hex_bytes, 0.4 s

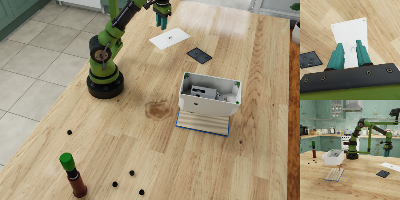R 62 798 1256, 0 100 0, -59 0 81, 30. Camera 904, 0 74 67, 100 0 0

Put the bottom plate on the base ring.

710802867800800800AD3
